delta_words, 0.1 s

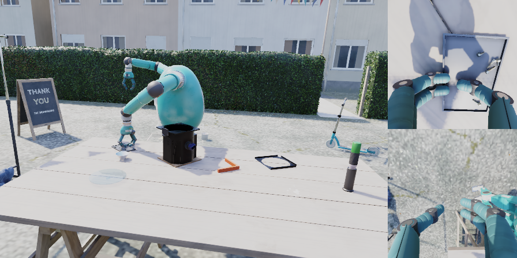R -573 291 2429, 0 100 0, 99 0 -13, 30, tips 0 -24 145, 12 23 147, -12 23 146. L -418 583 1672, -2 100 0, -73 -1 -69, 11, tips 0 16 129, 12 -12 129, -12 -12 129. Base. Camera 587, 1 26 97, 100 -3 0

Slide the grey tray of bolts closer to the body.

R right 0 open 1t500500500i500500500m500499500 L right 8 down 10 away 7 tipaway 0 open 21t500500500i500479511m500479510 B500500500
